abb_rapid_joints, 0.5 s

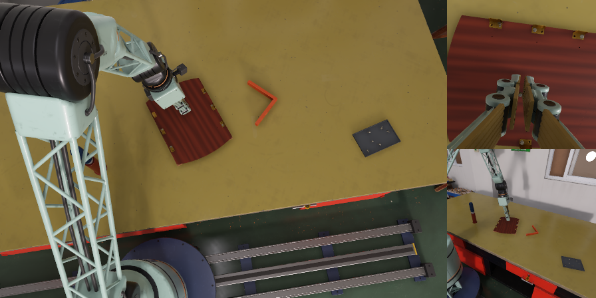R joints 15 33 123 -30 23 -96, 639 -230 76, 2 -21 -98, -95 -32 5, 6. Torso joints 25. Base. Camera 107 -308 1235, 30 -3 -95, -13 -99 -1
MoveAbsJ [14.9,32.6,123.0,-30.1,23.0,-96.0], vmax, fine, tool0;
g_MoveTo 5.9;
Set_torso [25.1];
Set_base [0.0,0.0,0.0];

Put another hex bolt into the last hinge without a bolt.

MoveAbsJ [11.6,34.0,120.1,-2.3,25.2,-121.5], vmax, fine, tool0;
g_MoveTo 0.0;
Set_base [0.0,0.1,0.0];
